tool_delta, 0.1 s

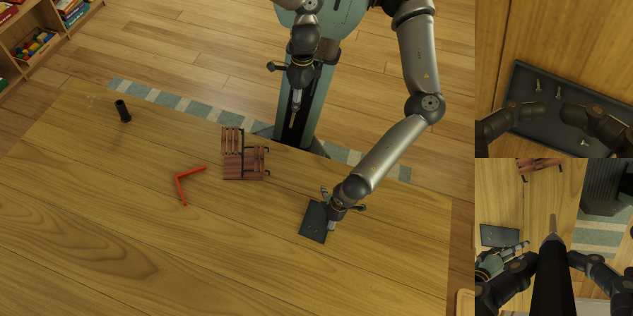R 184 765 698, 6 100 -2, 19 1 98, 22, tips 0 -21 144, 23 77 145, 0 18 145, -23 78 145. L 327 1115 457, 2 99 11, -13 11 -98, 9, tips 0 14 129, 23 -103 129, 0 -12 131, -23 -103 129. Base. Camera 1143, 0 85 53, 100 0 0

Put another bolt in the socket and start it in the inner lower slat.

R500500499500500500484t500520492m500470485r500501500 L505502508501502523501t500500500i500500500m500500500r500500500 B500500500
